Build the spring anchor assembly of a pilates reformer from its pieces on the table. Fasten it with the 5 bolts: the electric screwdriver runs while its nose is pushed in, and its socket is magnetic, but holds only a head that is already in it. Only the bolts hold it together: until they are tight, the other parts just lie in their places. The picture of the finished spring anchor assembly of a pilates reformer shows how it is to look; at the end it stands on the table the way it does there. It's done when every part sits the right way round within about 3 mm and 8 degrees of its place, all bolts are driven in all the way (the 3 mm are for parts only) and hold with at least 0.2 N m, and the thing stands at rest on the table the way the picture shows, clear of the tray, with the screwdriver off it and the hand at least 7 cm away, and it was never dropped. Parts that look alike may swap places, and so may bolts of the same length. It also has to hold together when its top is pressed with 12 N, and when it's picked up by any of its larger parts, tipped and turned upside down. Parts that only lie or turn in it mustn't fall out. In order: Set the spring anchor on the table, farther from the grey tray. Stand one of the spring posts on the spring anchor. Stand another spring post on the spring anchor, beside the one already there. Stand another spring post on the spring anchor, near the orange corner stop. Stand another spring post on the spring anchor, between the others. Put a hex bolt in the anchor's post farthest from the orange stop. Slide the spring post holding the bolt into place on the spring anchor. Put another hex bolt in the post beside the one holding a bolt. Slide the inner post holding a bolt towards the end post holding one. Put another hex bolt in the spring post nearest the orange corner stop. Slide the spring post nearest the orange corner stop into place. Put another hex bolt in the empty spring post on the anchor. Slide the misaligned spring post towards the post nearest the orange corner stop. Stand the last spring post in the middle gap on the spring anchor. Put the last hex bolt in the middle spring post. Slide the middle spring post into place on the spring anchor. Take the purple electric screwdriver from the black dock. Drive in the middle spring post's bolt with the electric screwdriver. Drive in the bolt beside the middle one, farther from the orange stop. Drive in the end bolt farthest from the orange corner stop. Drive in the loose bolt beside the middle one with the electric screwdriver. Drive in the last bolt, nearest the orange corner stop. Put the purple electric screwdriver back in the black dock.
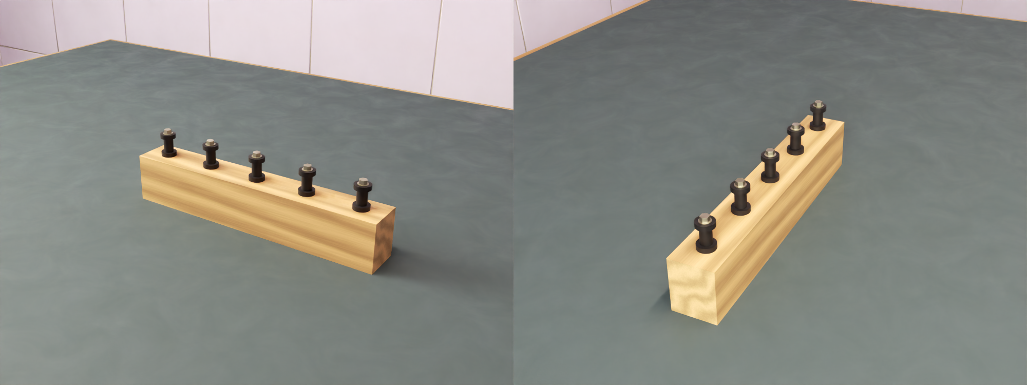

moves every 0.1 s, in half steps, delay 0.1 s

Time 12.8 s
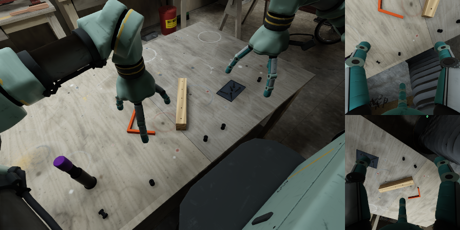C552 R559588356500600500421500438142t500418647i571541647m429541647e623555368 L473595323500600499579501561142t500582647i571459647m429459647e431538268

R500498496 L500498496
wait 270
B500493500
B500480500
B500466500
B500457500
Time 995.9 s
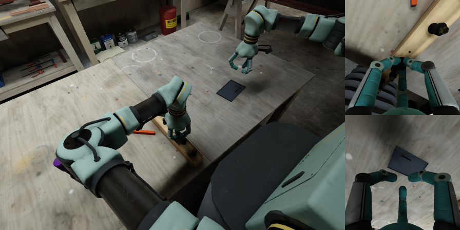C552 R577634423500600500428500431028t500479633i519511632m481511632e636573383 L497647338500600500470500595007t500510646i511494647m490494647e450581286

L500498498
Lm506503497
hold
hold
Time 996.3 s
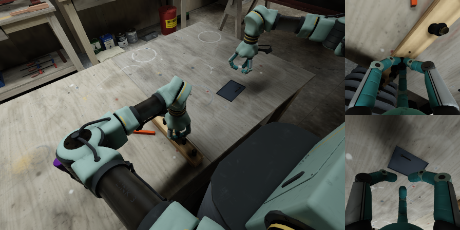C552 R577634423500600500428500431028t500479633i519511632m481511632e636573383 L497648338500600500470500595007t500510646i511494647m490495647e450581286

hold
hold
Lm507502497
hold
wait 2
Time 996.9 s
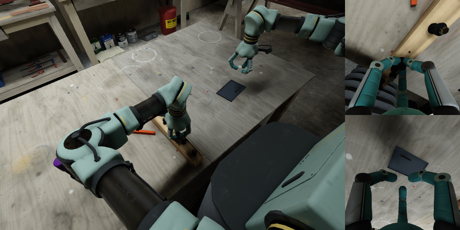C552 R577634423500600500428500431028t500479633i519511632m481511632e636573383 L497648338500600500470500595007t500510646i511494647m490494647e450581287

Lm506504497
hold
hold
Lm507503497
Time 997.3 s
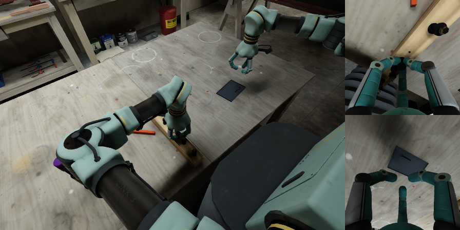C552 R577634423500600500428500431028t500479633i519511632m481511632e636573383 L497648338500600500470500595007t500510646i511494647m490495647e450581287

Lt500496498i494504497m506502497
Lt500498499i497502499m503501499
Lt500501500i501500500m499500500
Lt500502500i501499500m498499500
Lt500503500i502498500m497499500
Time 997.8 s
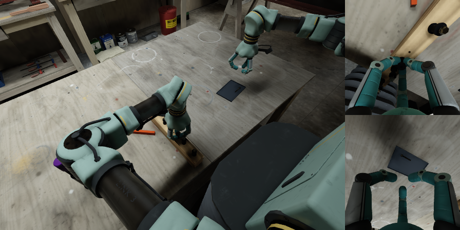C552 R577634423500600500428500431028t500479633i519511632m481511632e636573383 L497647338500600500470500595008t500511647i512493647m490494647e450581287

Lt500504500i503498500m496498500
Lt500506500i505497500m494497500
Lt500505500i503498500
Lt500504500
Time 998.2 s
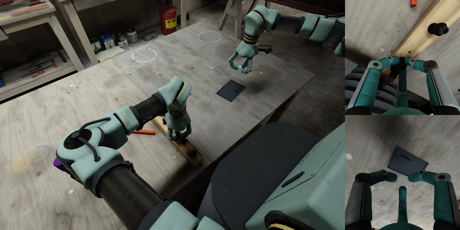C552 R577634423500600500428500431028t500479633i519511632m481511632e636573383 L497647338500600500470500595019t500517647i516491647m485492647e450581287

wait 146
Rt500502499i499500500m501499500
R500504498t500505499i496498500m504497500 L500492498
R500514498t500505500 L498486498
R502536500500502500500t500504500i496498500m504497500 L498472498
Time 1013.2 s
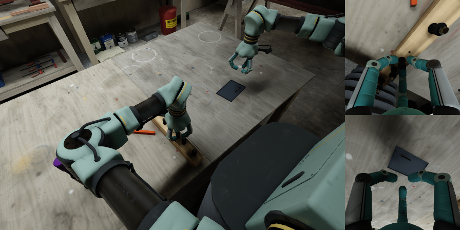C552 R577634423500600500428500431025t500480632i518511632m482511633e636573383 L497647338500600500470500595023t500520647i517490647m483491647e450581287

R502560502t500499500i500499500m501500500 L498458498500500498500t500498500i498502500m503501500
R504580502t500501499i497498499m503498498 L496448496504506496500t500495500i496503500m505502500
R504586500t500504497i494496496m506496496 L492446492508514490500
R504578498t500507496i491495494m509495494 L486458486517528481500t500497499i495502498m505503498
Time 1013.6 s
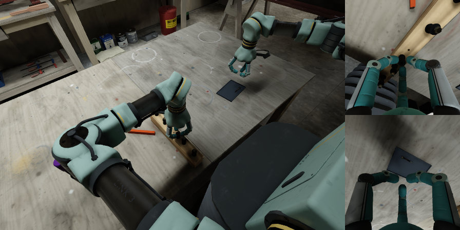C552 R578642424500600500427500432018t500483632i515508632m485508632e635577383 L497643338500600500470500596019t500518647i515491647m485491647e449578286

R502560496502500500500 L477474481527542475500t500494497i491505495m509505495
R500538496t500503499i495498498m505498498 L469492477537554469500t500499500i499500500m501500500
Rt500496504i505503505m494503505 L465504473545562466500i502499501m498499501
L463512471551566468500
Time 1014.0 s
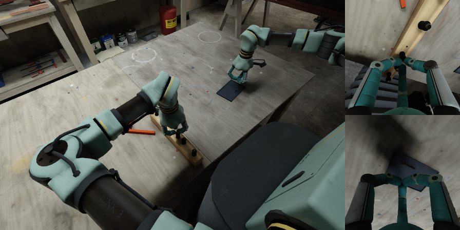C552 R578653424500600500427500432002t500490628i508504627m493504628e634582383 L495638337513599510488492599005t500512645i508495644m492495644e443579276

L463514469557566470500
L463516469561566474500
L463516469567562476500
L463516471571560480500
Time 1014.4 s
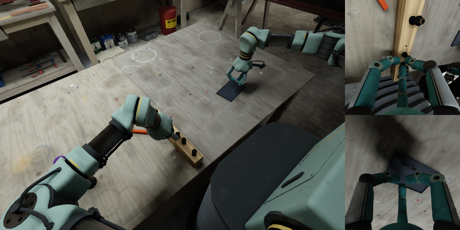C552 R578654424500600501427500432013t500485633i513507632m487507632e634583382 L490640333535589527518465592012t500514646i512493646m488493646e436587255

L461514473575556481500
L463514473574550485500
L467514475572544488500
L473512479562534492500
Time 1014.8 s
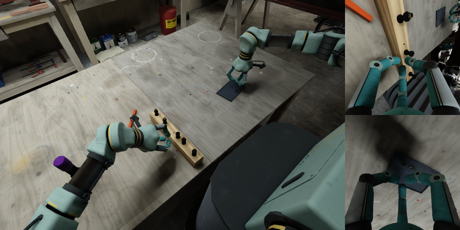C552 R578654424500600501427500432014t500485633i513507632m487507632e634583382 L484642330558569544538429560012t500514646i512493646m488493646e435597233

L481508485548524494500
L488504488532514497500
hold
hold
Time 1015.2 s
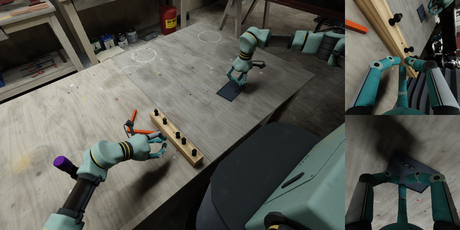C552 R578654424500600501427500432014t500485633i513507632m487507632e634583382 L482643328566554552541416535012t500514646i512493646m488493646e437602227

hold
hold
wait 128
R504500498
R508508494500502500500
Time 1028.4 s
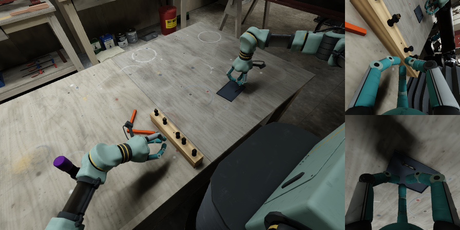C552 R578654424500600501427500432014t500485633i513507632m487507632e634583382 L481644328567553552542415533012t500514646i512493646m488493646e438602227

R516518491
R526532489
R530538489
R528542491
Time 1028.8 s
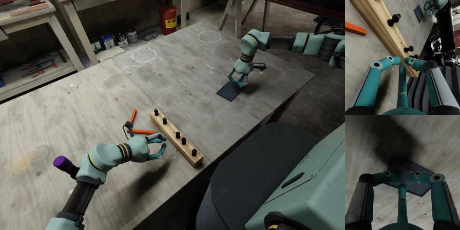C552 R581658423500600500426500432014t500485633i513507632m487507632e637585381 L481643328567553552542415533012t500514646i512493646m488493646e438602227

R518536491500498500500
R508530494500494500500
R500522496500492500500
R496516496500490500500
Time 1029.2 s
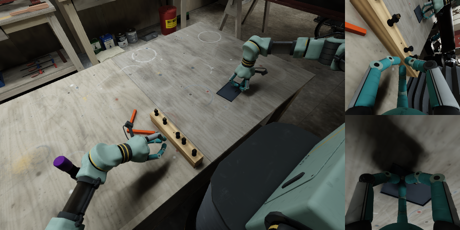C552 R583664422500600500428500431014t500485633i513507632m487507632e637587380 L481644328567553552542415533012t500514646i512493646m488493646e438602227

R496512498
R498508498
hold
R500502498
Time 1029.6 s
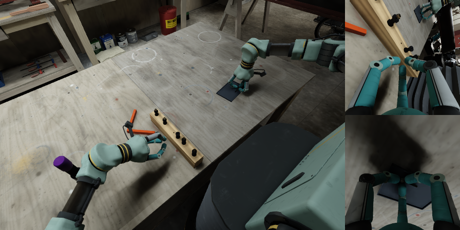C552 R582665422500600500430500429014t500485633i512507632m487507632e637588380 L481643328567553552542415533012t500514646i512493646m488493646e438602227

R500502498
hold
Ri501501502
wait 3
Ri502502502
Ri502502503
hold
hold
Ri502502503
hold
Ri503502503
hold
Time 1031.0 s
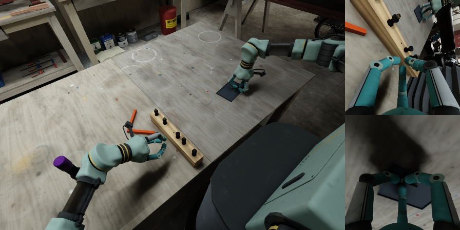C552 R582665422500600500430500429014t500485633i512507632m487507632e636588381 L481643328567553552542415533012t500514646i512493646m488493646e438602227

hold
Ri503503502
hold
hold
R502504496i503503503
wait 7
Ri504504504
hold
hold
hold
hold
Ri505504504
hold
hold
hold
hold
hold
hold
Rt500505500i497499501m504498500
Ri496498500
Rt500505500m504498500
R502504498t500499500i501500500
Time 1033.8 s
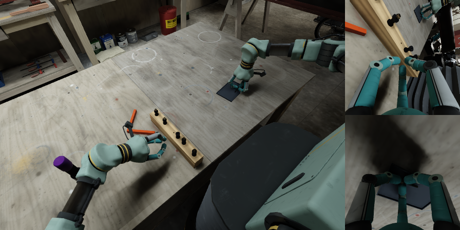C552 R582666422500600500430500429007t500489633i510506632m489506633e636588381 L481643327567553552542415533012t500514646i512493646m488493646e438602227

R502506498t500502498i498498498m503499498
Rt500504497i495496496m506497496
Rt500506496i493495495m507496494
Rm507496495
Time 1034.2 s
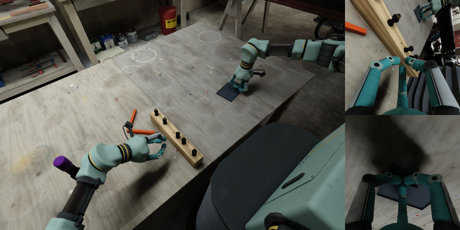C552 R582666422500600500430500429005t500489632i509506631m491505632e636588380 L481643327567553552542415533012t500514646i512493646m488493646e438602227

R502504498m506496496
Ri495496497
Rt500505498
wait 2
L502498500
hold
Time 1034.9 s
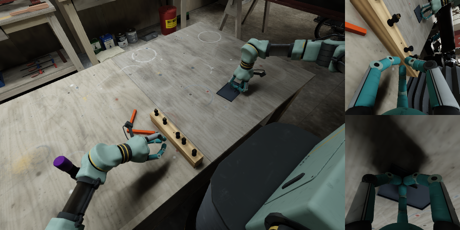C552 R582666422500600500430500429004t500490631i508506631m491505631e636588380 L481643328567553552542415533012t500514646i512493646m488493646e438602227

hold
Rm505495496
hold
hold
Rt500505497
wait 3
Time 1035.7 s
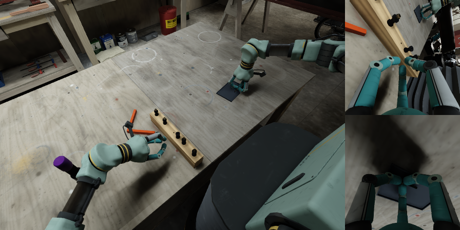C552 R582666422500600500430500429004t500490631i508506631m491505631e636588380 L481644328567553552542415533012t500514646i512493646m488493646e438602227

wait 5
R502502498t500506496i493494495m507494494
R500496500t500507496
R500482500t500506496i494495496m506494495
R500460500t500505497i495495497
R498428500500498500500i496496497m505495496
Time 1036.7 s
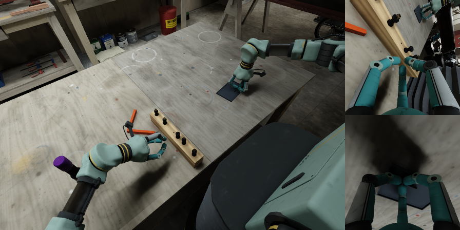C552 R582664422500600500430500429004t500490632i508505631m491505631e636587381 L481644328567553552542415533012t500514646i512493646m488493646e438602227

R496400496500496500500t500503498i498497499m503497498
R488392488498484502500
R481398479496466502500m502497498
R469420467494444504500i498497498
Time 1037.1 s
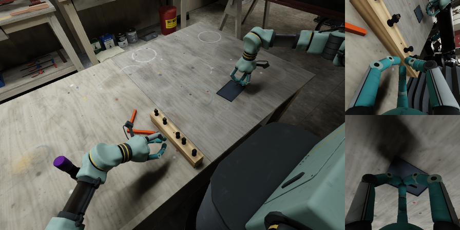C552 R581652422499600500433500426005t500489632i509505632m491505632e638582381 L482643328567553552542415533012t500514646i512493646m488493646e438602227

R458444455492422506500
R450464446490406508500
R444476440490396510500
R442482436490392512500
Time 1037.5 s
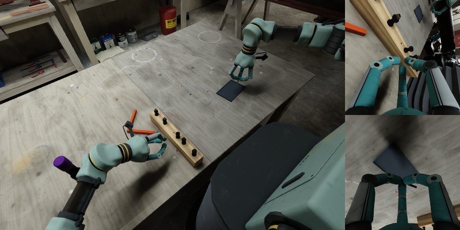C552 R574643415497600495473494404005t500489632i509505632m491505632e637577383 L481644328567553552542415533012t500514646i512493646m488493646e438602227

R444484434490390514500
R444484436491390516500
R444484436491390518500
R444482438493392520500
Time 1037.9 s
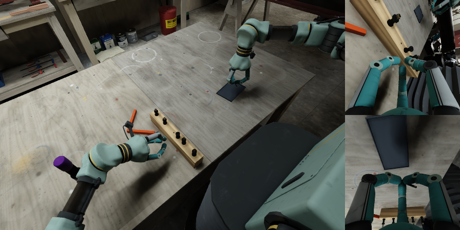C552 R566641406495599488524490403005t500489632i509505632m491505632e634576384 L481644328567553552542415533012t500514646i512493646m488493646e438602227

R442482440493392522500
R442482440495392524500
R440484440495392526500
R440484438495392528500
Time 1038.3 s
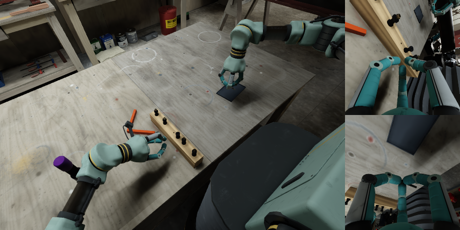C552 R555639396492598480578493438005t500489632i509505632m491505632e627575386 L481644328567553552542415533012t500514646i512493646m488493646e438602227

R442484436495394530500
R444484436495394532500
R446484438497394534500
R446484440497396536500
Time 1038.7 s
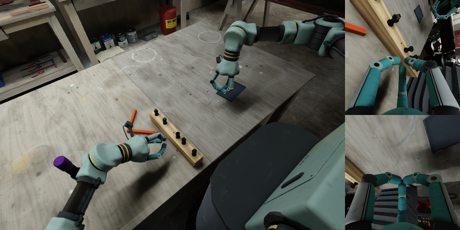C552 R546637386490596473599507489005t500489632i509505632m491505632e621574387 L481644328567553552542415533012t500514646i512493646m488493646e438602227

R444484440495400538500
R442484436487408542500
R438484430478418545500
R431484424466432549500i497497497
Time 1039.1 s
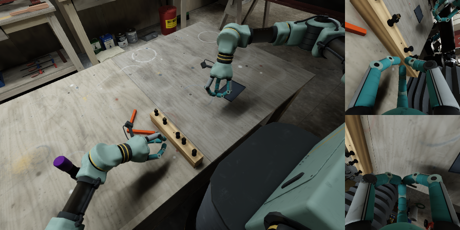C552 R538635378487593465591525532005t500489632i509505632m491505632e617575388 L481644328567553552542415533012t500514646i512493646m488493646e438602227

R421482419454444552500
R415480417446454556500
R413480415442460558500
R413480415440466560500m502496498
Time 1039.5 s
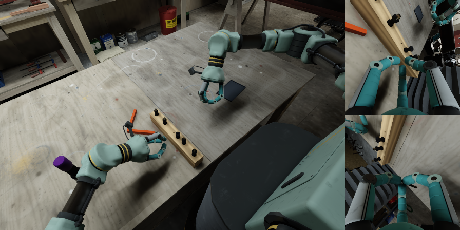C552 R526632365479577440568556548005t500489632i509505631m491505632e609581387 L481644328567553552542415533012t500514646i512493646m488493646e438602227

R413482413440470562500t500505498
R413484413442474566500
R417484411442478568500
R421490417448484564500t500504497
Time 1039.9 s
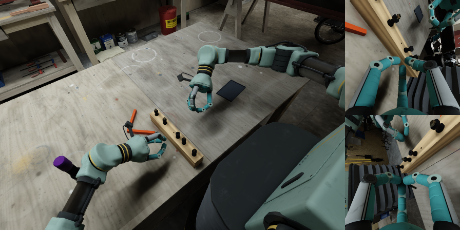C552 R512629352471546416537586535005t500489632i508505631m490504632e599594384 L481644328567553552542415533012t500514646i512493646m488493646e438602227

R429500422454490556500i498497498m502497498
R440514436467494543500t500503498i499497499m502498499
R450526448479498529500t500503498m501498499
R463528463489498516500
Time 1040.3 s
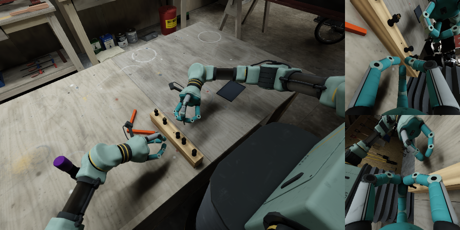C552 R500629340467515407507599514005t500489632i509505632m490505632e586610374 L481644328567553552542415533012t500514646i512493646m488493646e438602227

R475526475
R488516486498500502500
R496508494
hold
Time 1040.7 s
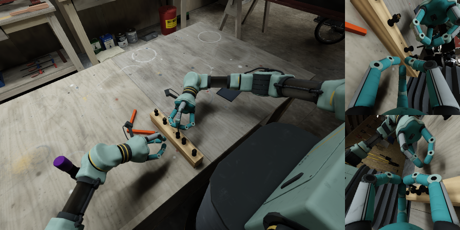C552 R497632337467512406504599511006t500489632i509505632m490505632e583612371 L481644328567553552542415533012t500514646i512493646m488493646e438602227

hold
R502498498
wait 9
Ri499497499
hold
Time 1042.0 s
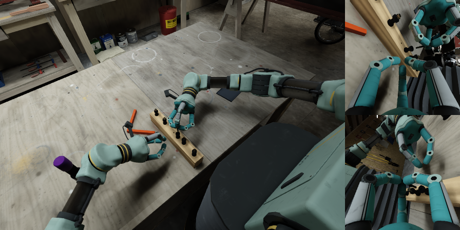C552 R496632337467512406504599511006t500489632i509505632m490505632e582612371 L481644328567553552541415533012t500514646i512493646m488493646e438602227

hold
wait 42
Ri499497498
hold
hold
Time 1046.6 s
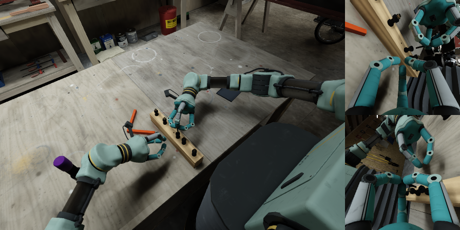C552 R496632337467512406504599511006t500489632i509505632m490505632e582612371 L481644328567553552541415533012t500514646i512493646m488493646e438602227

hold
Ri498497498m502498498
Rt500504497
hold
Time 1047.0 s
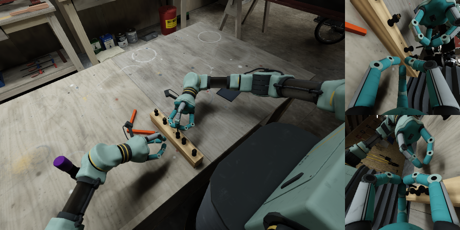C552 R496632337467512406504599511006t500489632i509505632m490505632e582612371 L481644328567553552541415533012t500514646i512493646m488493646e438602227

Rm502497498
hold
Rt500505497i497497498
hold
Rt500504497
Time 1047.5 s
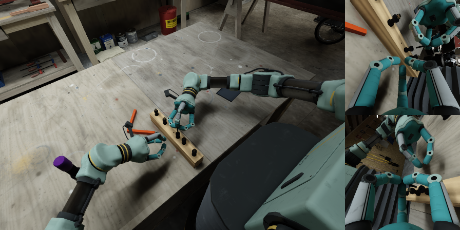C552 R496632337467512406504599511005t500489632i509505632m490505632e582612371 L481644328567553552541415533012t500514646i512493646m488493646e438602227

hold
Rt500504498
hold
hold
